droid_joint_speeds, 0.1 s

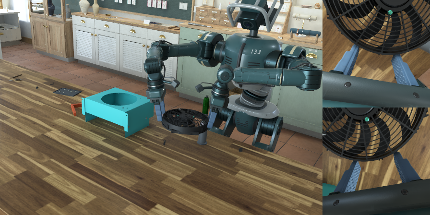R joints 93 21 -91 58 -76 90 -81, 579 -123 204, -10 18 -98, 89 46 0, 63. L joints 98 27 -96 95 -84 77 6, 484 55 198, 7 -16 -98, -88 -48 1, 62. Torso joints 365. Base. Camera 1629 636 770, -75 -54 -38, -60 80 5

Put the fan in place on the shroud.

[0.00, -0.02, 0.00, -0.01, 0.00, 0.00, 0.01, 0.45, 0.00, 0.02, 0.00, 0.01, 0.00, -0.01, -0.01, 0.45, 0.000, 0.000, -0.049, 0.00]
